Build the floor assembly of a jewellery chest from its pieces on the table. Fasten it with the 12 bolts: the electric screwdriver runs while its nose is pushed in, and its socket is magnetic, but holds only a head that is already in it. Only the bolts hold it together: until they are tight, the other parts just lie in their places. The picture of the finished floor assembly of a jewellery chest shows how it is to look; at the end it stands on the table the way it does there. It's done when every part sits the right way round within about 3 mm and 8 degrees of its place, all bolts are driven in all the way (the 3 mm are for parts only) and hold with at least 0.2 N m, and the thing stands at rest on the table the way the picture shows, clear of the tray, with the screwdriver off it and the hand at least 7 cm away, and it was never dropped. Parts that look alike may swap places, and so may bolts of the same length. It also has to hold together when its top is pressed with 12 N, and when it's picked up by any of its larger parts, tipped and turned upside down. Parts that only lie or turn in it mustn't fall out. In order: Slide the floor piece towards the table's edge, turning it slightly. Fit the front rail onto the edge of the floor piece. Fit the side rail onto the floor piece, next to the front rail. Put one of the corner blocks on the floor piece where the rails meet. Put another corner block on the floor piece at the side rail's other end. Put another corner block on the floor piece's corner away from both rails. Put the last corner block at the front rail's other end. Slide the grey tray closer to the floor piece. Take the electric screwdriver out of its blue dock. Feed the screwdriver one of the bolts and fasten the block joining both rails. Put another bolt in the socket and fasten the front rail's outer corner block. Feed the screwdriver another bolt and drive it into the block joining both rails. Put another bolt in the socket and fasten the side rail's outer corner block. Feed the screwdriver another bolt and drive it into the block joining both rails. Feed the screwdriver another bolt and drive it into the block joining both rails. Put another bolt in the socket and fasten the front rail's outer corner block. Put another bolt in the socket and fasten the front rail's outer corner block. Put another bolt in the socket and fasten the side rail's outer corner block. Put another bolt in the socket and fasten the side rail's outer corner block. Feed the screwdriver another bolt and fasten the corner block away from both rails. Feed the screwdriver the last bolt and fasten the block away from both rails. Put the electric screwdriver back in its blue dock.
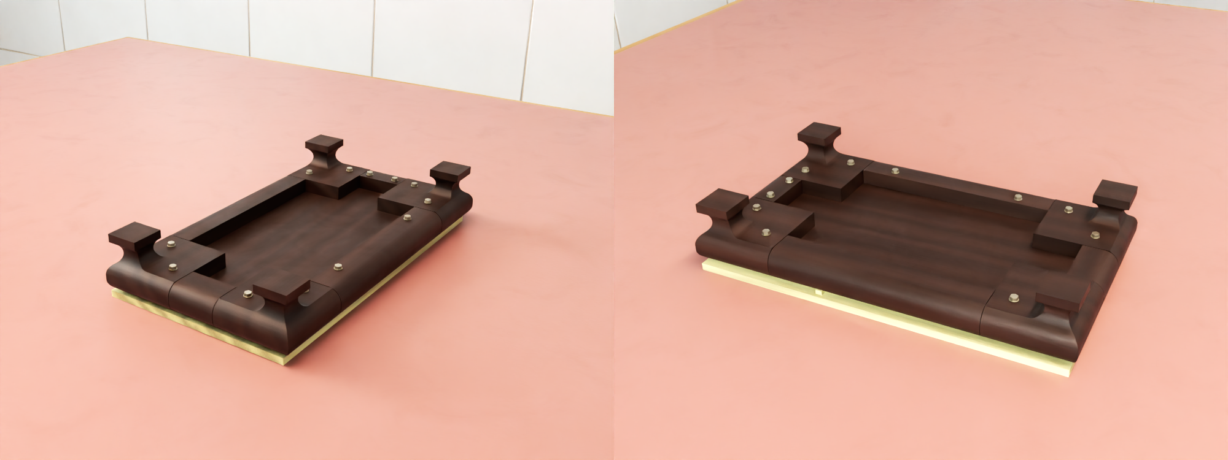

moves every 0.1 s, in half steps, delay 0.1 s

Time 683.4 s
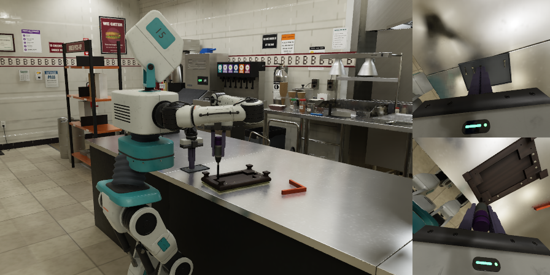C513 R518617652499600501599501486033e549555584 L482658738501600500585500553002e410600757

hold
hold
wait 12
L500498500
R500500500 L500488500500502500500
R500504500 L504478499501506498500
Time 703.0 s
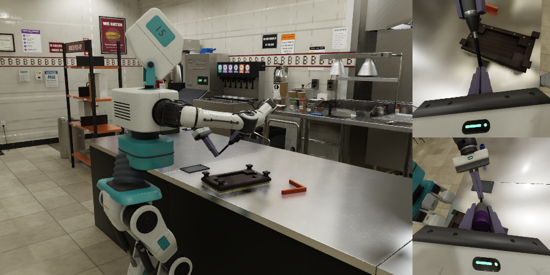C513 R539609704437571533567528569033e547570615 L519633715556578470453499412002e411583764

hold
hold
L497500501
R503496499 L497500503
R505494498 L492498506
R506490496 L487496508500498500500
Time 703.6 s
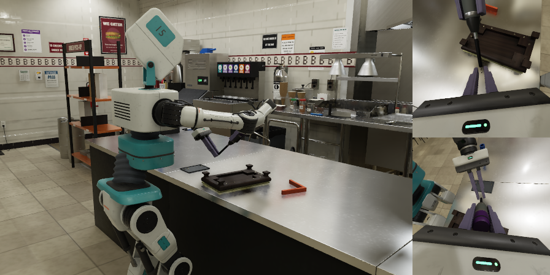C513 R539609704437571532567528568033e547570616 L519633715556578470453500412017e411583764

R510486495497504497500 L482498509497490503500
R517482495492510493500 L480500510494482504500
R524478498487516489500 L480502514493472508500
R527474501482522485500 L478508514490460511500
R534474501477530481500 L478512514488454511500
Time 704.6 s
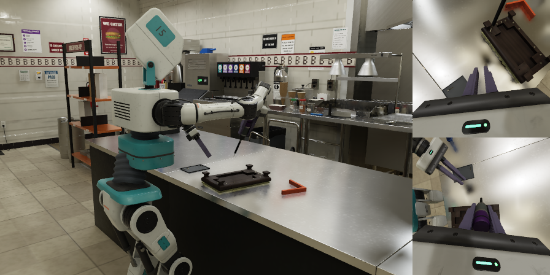C513 R553601703470592525593523528033e547555618 L507636722556583491512481403017e404586764

R540516499472534477500 L473512516485450514500e510506497
R534524499474532478500 L473514516485450512500
R528528499478528479500 L473514516487450512500
R520530497483522483500 L472514513486450514500
R511528498489514490500 L473514512486450514500
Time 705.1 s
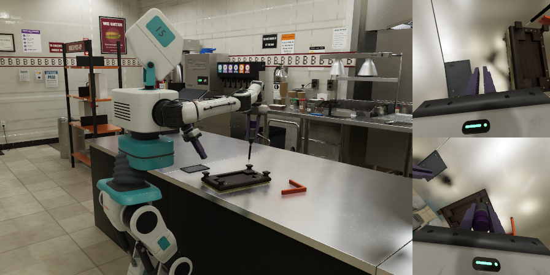C513 R564606703495600506600506494033e542550630 L500640726546589504558473423012e405589762

R507524498495508496500 L474514514487448512500
R503514499 L472512513487448512500
L471512511487450512500
L471512511487450512500e508504496
L471514511485450514500
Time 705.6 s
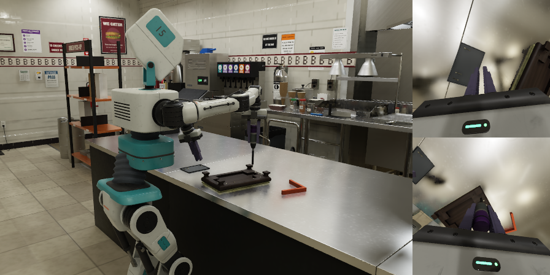C513 R566612702499600501599501486033e540551632 L493643729531594511589474464012e408592761

L473514512485450514500
L471514509487450512500
L471514509487450512500
L471514511487450512500
L473514512487450512500
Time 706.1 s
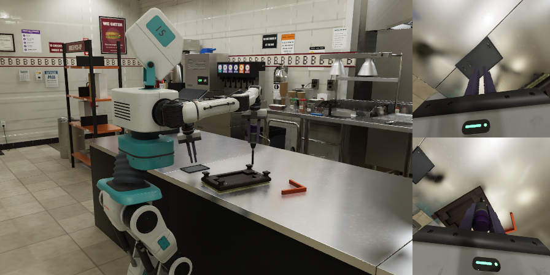C513 R566612702499600501599501486033e541551632 L485647732515599509598484513012e409594759

L473514510487452512500
L477518505488460511500
L483520505491468507500
L489522502495478507500
L494520500497488503500
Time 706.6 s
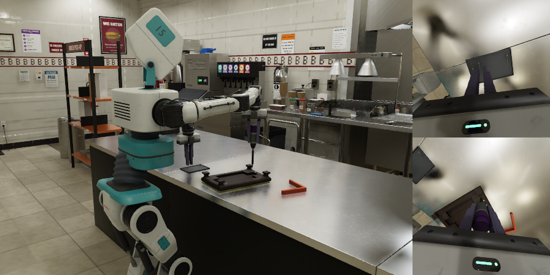C513 R566612702499600501599501486033e541551632 L478652734503600500585498552012e407597758

L498514499
L497504501500500500500
hold
hold
hold
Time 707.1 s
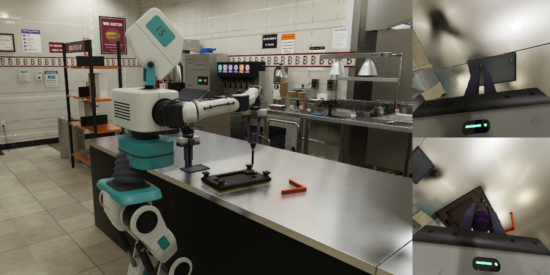C513 R566612702499600501599501486033e541551632 L477655734501600499582500557012e406598757

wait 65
R500500500 L500502500
R500504500 L500504500
R500508500 L500506500500502500500
R501512498 L500508500
R501512498 L501510498
R501512498 L500510500
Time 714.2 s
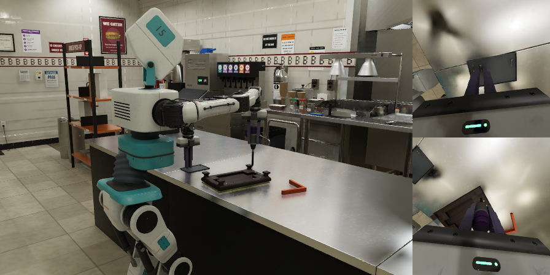C513 R566614702499600501599501486033e541552632 L477656734501600499583500556012e406599757

R500510500 L500508500
R500506500 L499508502
R500504500 L500506500500500500488
R500504500
R500504500
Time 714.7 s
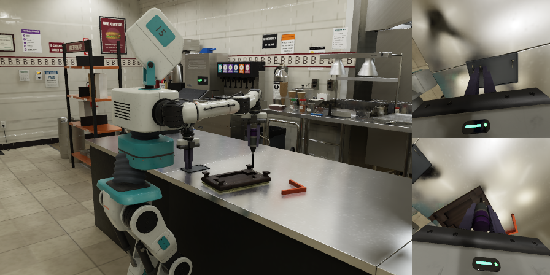C513 R566617702499600501599501486033e541553631 L478658734501600499583500556012e406599757

R500502500
hold
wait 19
L500500500
R498500499 L502492501500502500500
R499502497 L502482501503506499500
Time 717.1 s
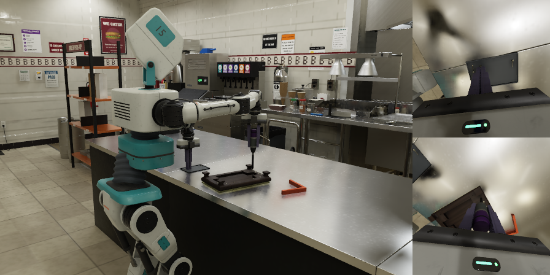C513 R566617702499600501599501486033e541554631 L478658734501600499583500556002e406599757

R501504498 L507472498503510497500
R500506500 L510472497504518495500
R500508500498500499500 L517478495506526494500
R500510500 L518484496509532493500
R500510500 L522488493510534491500
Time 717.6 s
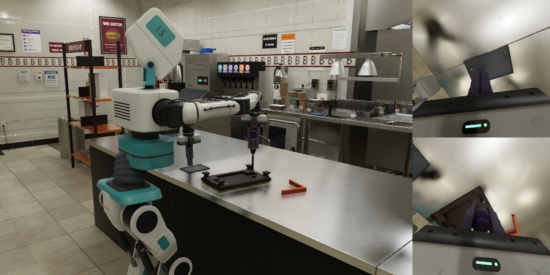C513 R566619702500600500599500486033e541555631 L480652734505600503591494541002e408597758

R501514498 L522492491510536491500
R501516498 L524494493510538491500
R501516498 L524492493510536491500
L522490491510536491500
L524490492510536491500
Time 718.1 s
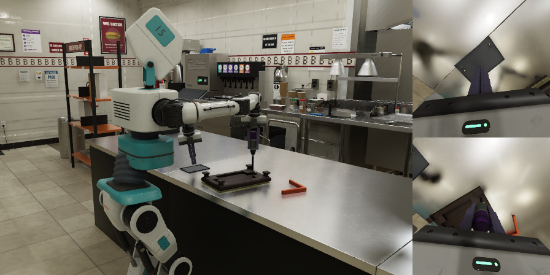C513 R566620702500600501599500486033e541555631 L486649732516598509598483506002e410596759

L525490494510536491500
L524490493510538491500
L522490491510538491500e499486508
Re501500498 L522490491510536491500
L522488491510536491500
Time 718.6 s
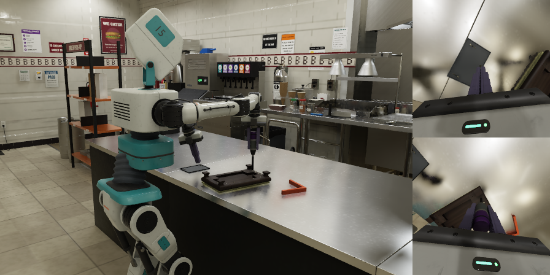C513 R566620702500600501599500486033e541556631 L492646729528595511592476470002e410593760

R503514499 L522490491510536491500
L522492491510536491500
R501512498 L523490489510536491500
L523490489510536491500
L523490489510536491500
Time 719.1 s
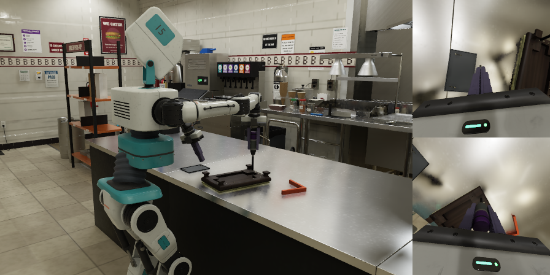C513 R566621702500600500599500486033e541555632 L498643726540591508574473438002e409590761

R501512498 L523490489510538491500
L523490489510538491500
L523490489510536491500
L523492489510536491500
R501512498 L521492488510536491500
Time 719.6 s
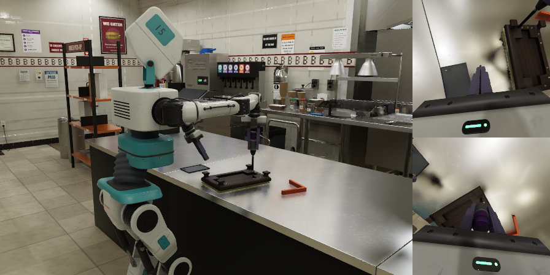C513 R566621702500600501599500486033e541555631 L505640723550587501545475414002e408588762

L521490488510536491500
L521490488510536491500
R501512498 L521490488510536491500
L520490490510538491500
L521490488510538491500
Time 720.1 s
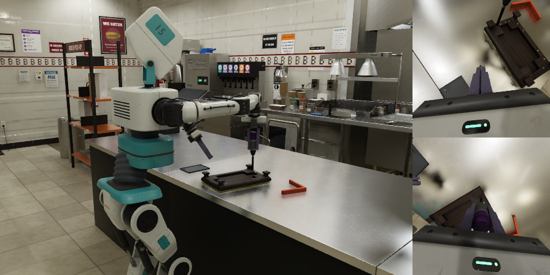C513 R566621702500600501599500486033e541555631 L510638720556583490510482402002e407586763

R501512498 L519490488510536491500
L520490486510536491500
R501512498 L520490486510536491500
L518490485510536491500
L517490489509534493500
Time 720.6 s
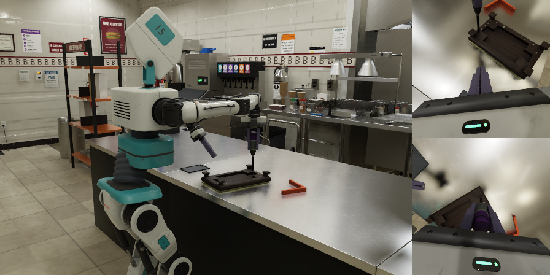C513 R566621702500600501599500486033e541555631 L516635717557579478475492404002e409584763

R501512498 L516492491509530493500
L513494492506524494500
L508496494503516497500
R501512498 L505498498503506499500
hold
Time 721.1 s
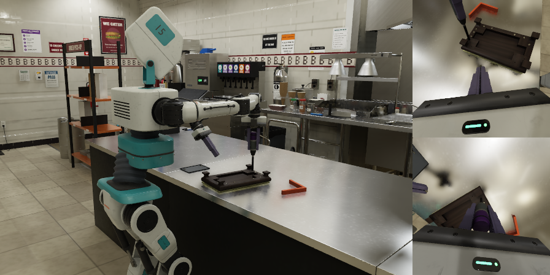C513 R566621702500600501599500486033e541555631 L519633714556578470454500411002e412582764

R501512498 L500502500500500500500
hold
hold
R501512498
hold
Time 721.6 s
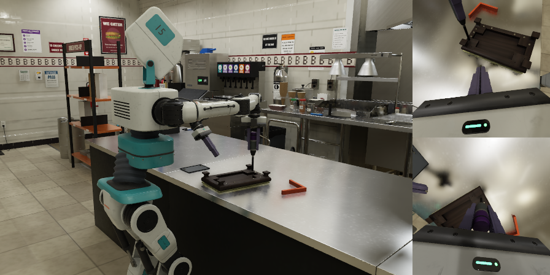C513 R566621702500600501599500486033e541555631 L519633714556578471454500411002e412582764

hold
R503512499
hold
R501514498
hold
